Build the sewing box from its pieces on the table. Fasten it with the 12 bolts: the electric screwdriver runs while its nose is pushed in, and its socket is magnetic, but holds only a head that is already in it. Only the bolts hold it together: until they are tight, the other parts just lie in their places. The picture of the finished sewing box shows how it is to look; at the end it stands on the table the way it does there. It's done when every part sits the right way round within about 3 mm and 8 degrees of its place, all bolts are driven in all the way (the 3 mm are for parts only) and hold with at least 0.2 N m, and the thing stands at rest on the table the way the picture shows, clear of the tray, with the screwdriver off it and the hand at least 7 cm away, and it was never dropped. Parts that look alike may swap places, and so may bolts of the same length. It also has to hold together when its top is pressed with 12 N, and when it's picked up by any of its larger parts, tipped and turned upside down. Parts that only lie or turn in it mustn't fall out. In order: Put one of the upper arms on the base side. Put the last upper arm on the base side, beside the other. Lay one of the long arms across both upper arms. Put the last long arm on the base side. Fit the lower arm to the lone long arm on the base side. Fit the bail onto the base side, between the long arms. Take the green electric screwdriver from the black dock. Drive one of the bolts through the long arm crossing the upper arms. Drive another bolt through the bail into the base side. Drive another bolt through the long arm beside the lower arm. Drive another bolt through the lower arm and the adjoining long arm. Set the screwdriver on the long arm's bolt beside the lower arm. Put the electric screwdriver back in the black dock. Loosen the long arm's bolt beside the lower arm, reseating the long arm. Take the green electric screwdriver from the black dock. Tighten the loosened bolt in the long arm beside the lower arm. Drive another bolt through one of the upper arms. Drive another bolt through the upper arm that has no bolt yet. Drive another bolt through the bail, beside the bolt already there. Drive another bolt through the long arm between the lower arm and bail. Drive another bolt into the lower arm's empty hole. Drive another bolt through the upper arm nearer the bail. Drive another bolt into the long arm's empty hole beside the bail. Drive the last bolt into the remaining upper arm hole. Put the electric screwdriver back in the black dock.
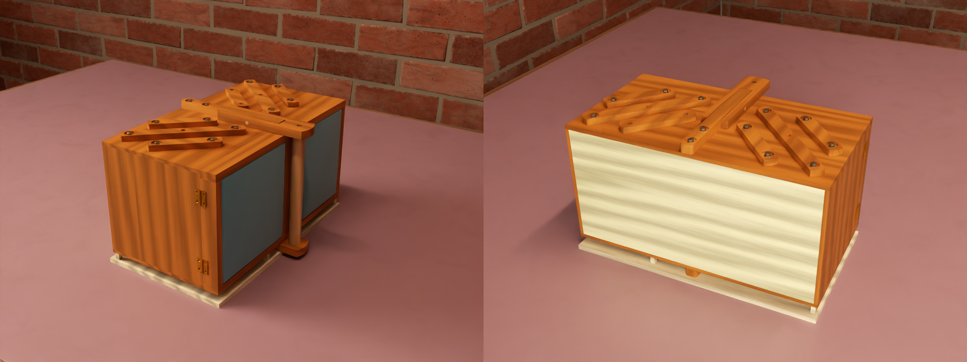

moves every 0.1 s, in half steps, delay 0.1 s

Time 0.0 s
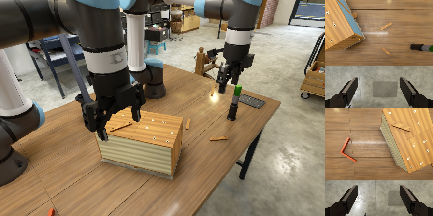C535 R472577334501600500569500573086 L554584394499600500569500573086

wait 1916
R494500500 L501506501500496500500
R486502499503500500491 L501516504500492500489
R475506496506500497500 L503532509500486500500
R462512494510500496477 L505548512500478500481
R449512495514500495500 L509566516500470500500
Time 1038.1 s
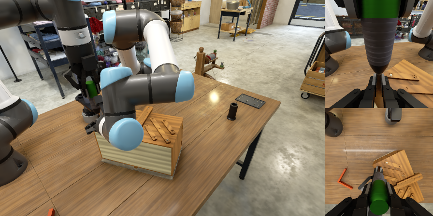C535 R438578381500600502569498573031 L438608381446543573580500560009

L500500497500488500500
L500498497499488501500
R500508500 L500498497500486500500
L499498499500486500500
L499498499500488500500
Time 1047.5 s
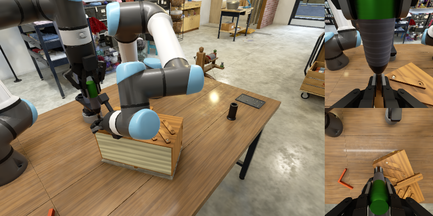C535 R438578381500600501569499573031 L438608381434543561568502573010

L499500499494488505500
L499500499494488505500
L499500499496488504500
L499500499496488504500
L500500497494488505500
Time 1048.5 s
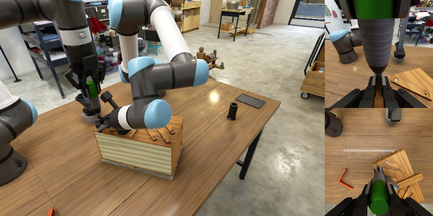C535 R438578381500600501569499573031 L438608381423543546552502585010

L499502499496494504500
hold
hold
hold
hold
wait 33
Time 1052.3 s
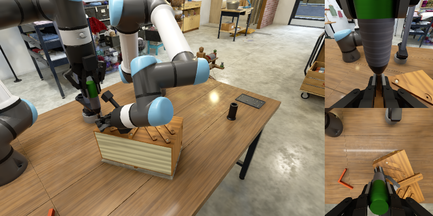C535 R438578381500600501569499573031 L438608381420543542548502588010

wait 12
L499500499494498503500
L499500499497494503500
L500500500500490500500
L501500499501486499500
L501500499501484499500
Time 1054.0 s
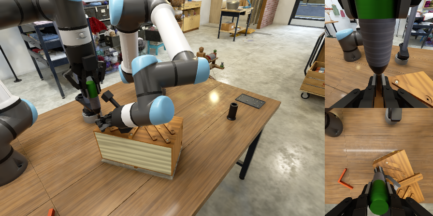C535 R438578381500600501569499573031 L438608381419543540544501590010

L501498499500482500500
L501498499500480500500
L500498500500480500500
L500498500499480501500
L500498500499480501500
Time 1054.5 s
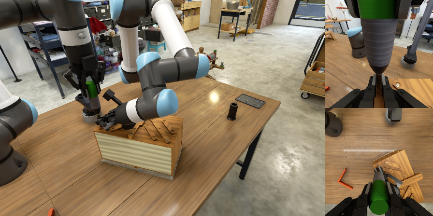C535 R438578381500600502569499573031 L438608381414543526528499596009

L500498500500484500500
L501498501500488500500
hold
L503498500500498500500
hold
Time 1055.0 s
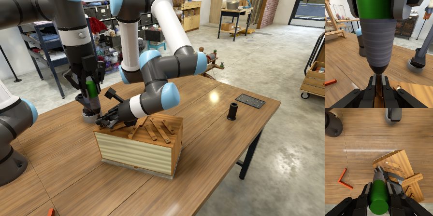C535 R438578381500600502569499573031 L438608381411543514515500599009

hold
hold
hold
hold
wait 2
L503498500500498500500
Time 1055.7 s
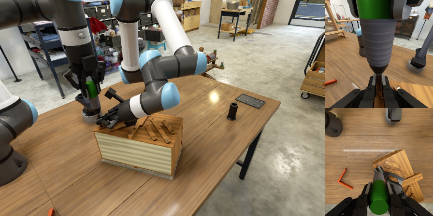C535 R438578381500600502569499573031 L438608381411543513515499599009

L501500501500494500500
L501500501500490500500
L501500501500484500500
L501500501500480500500
L501500501499478501500
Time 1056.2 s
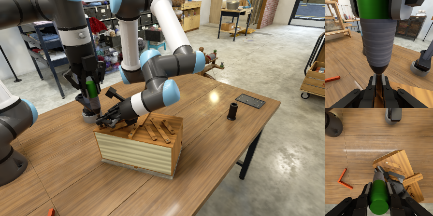C535 R438578381500600502569499573031 L438608381410543503502499600009

L501500501499478501500
L501500501500478500500
L501500501500478500500
L500500500499482499500
L500500500500488500500
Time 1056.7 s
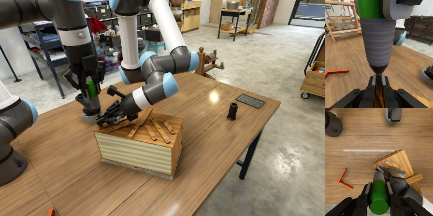C535 R438578381500600502569499573031 L438608381411543485483499598009

hold
hold
hold
hold
hold
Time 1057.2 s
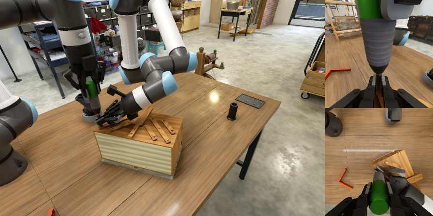C535 R438578381500600502569499573031 L438608381412543483480499598009

hold
hold
hold
hold
hold
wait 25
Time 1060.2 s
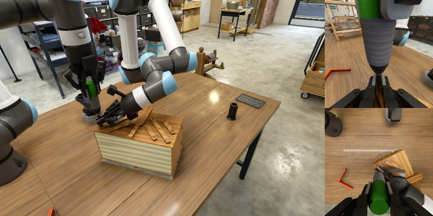C535 R438578381500600502569499573031 L438608381411543483480499598009

hold
hold
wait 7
R500506500 L500500500500500500515
L500500500500500500511
hold
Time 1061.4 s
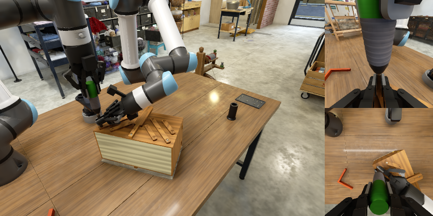C535 R438578381500600502569499573031 L438608381411543483480499598010

hold
hold
hold
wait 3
L500500500500506500500
L500500500500514500500
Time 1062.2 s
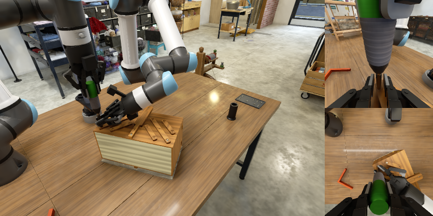C535 R438578381500600502569499573031 L438608381411543483481499598020

L500500500500524500500
L500500500500534500500
L501500499500542500500
L501500501500544500500
L501498501500544500500
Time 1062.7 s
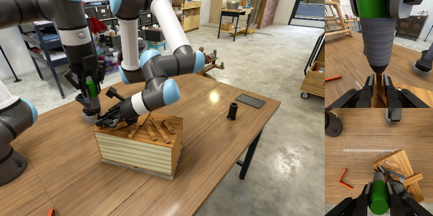C535 R438578381500600502569499573031 L438608381410543508509500600020

L500498500503546500500
L499500499503546500500
L499502499501546501500
L500502500501546501500
L501502499500544500500
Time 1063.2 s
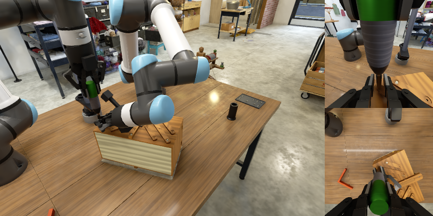C535 R438578381500600502569499573031 L438607381421543543548500588020

L500502500500544500500
L500502500503544500500
L499502499503544500500
L499502499501546501500
L500502500501544501500
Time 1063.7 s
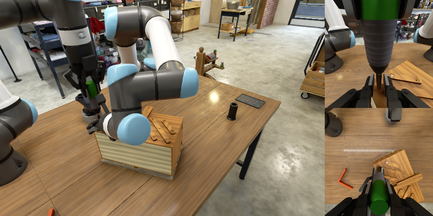C535 R438578381500600502569499573031 L438607381448544573581500558020

L500502500503540500500
L500502500501530499500
L500502500500520500500
L500500500
hold
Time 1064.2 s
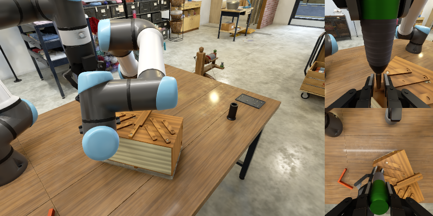C535 R438578381500600502569499573031 L438608381466544583593500538020

hold
hold
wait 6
L500500500500502500480
hold
L499500501
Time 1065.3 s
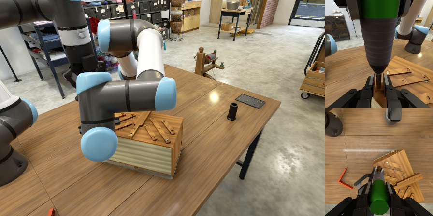C535 R438578381500600502569499573031 L438608381467543584593500537010

hold
hold
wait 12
L499500501500498500500
L499500501500494500500
L499500501500488500500
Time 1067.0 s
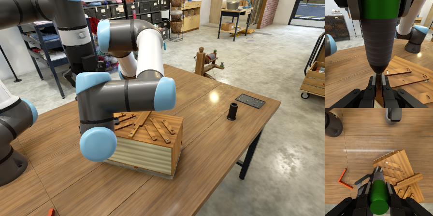C535 R438578381500600502569499573031 L438608381466543583593500538009

L499500501500482500500
L500500500500478500500
L500500500501476501500
L500500500501476501500
L500500500500476500500
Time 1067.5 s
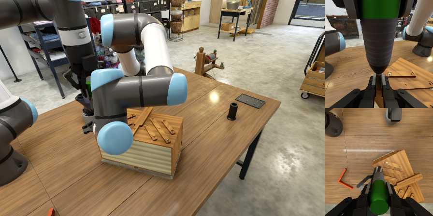C535 R438578381500600502569499573031 L438608381451543576584500554009

L500500500500478500500
L500500500500478500500
L501500499500480500500
L501500499500484500500
L501500499500488500500
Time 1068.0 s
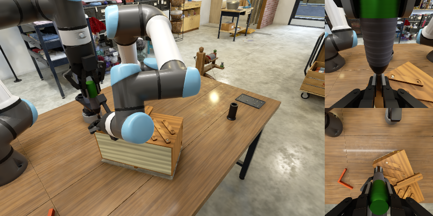C535 R438578381500600502569499573031 L438608381438543565572500569009

hold
hold
hold
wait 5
L501500499500496500500
L501500499500490500500
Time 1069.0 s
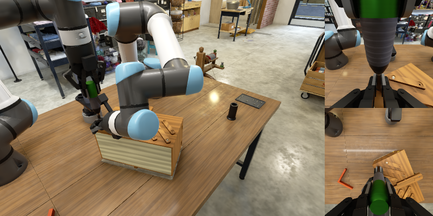C535 R438578381500600502569499573031 L438608381434543562569500573009

L501500499500484500500
L501500499500478500500
L501500499500474500500
L501500499500472500500
L501498499500472500500
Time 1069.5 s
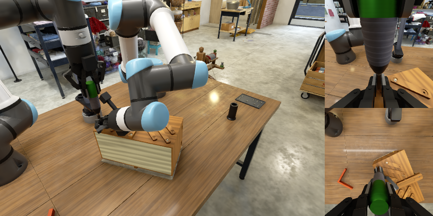C535 R438578381500600502569499573031 L438608381424543548553500585009

L501498499500472500500
L501498499500472500500
L501498499500474500500
L500498500500474500500
L500498500499472501500
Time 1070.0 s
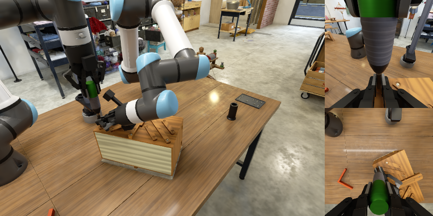C535 R438578381500600502569499573031 L438608381414543527530499596009

L500498500499472501500
L500498500500472500500
L500498500500472500500
L501498501500474500500
L501498501499474499500
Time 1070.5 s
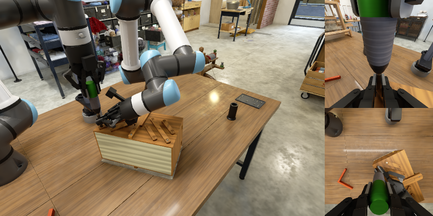C535 R438578381500600502569499573031 L438608381410543503502499600009

L501498501499474499500
L501498501500476500500
L501498501499482501500
L501498501500488500500
hold
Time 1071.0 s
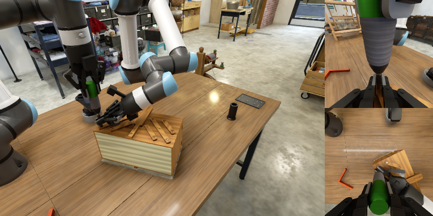C535 R438578381500600502569499573031 L438608381412543483481499598009

hold
hold
hold
hold
hold
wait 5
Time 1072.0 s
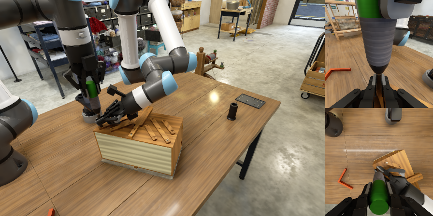C535 R438578381500600502569499573031 L438608381412543482480499598009

hold
hold
hold
hold
hold
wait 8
